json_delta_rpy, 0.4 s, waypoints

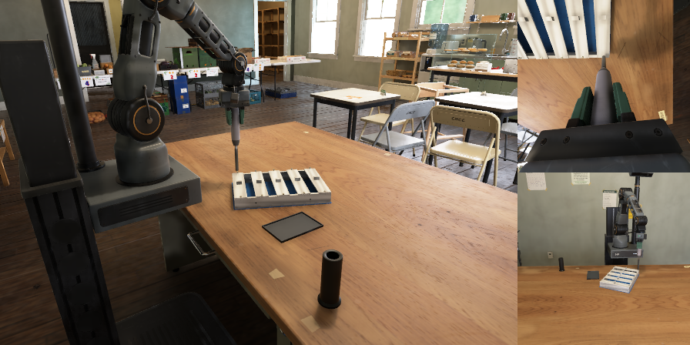R 405 81 239, 0 1 -100, -95 32 0, 30. Base. Camera -169 -914 514, 52 77 -38, 83 -56 -2

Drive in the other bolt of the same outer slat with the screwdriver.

{"arm": {"position": {"x": 1.5, "y": -0.1, "z": -3.5}, "rotation": {"roll": -0.2, "pitch": 0.0, "yaw": 0.0}, "grip": 0.01}, "base": {"forward": 0.2, "left": 0.0, "turn_left": 0.0}}
